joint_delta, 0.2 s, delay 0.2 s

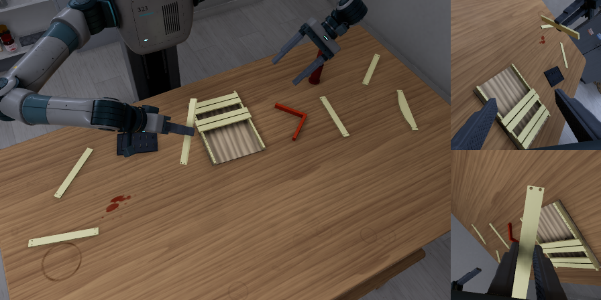R joints 94 48 -81 96 -54 66 -87, 630 -118 260, 1 74 -67, -75 -44 -50, 23. L joints 107 62 -93 95 -39 74 -1, 581 255 303, -2 -77 -64, -52 -54 66, 92. Torso joints 581. Base. Camera 1269 -336 1133, -50 27 -82, 46 89 2

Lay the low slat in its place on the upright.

R366487644510643358293497 L448471488463657401644492 T498 B500500500
